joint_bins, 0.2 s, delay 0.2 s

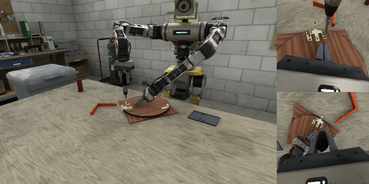R joints 100 34 -115 79 -77 75 -140, 518 -204 185, -2 -2 -100, 3 -100 2, 31. L joints 77 -2 -129 67 -12 -7 -71, 489 -153 34, 34 -70 -62, -90 -44 -1, 2. Torso joints 438. Base. Camera 1280 328 481, -80 -47 -37, -49 87 -4

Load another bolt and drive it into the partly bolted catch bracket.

128 128 128 128 128 128 128 48 128 128 128 128 128 128 128 0 128 128 128 128
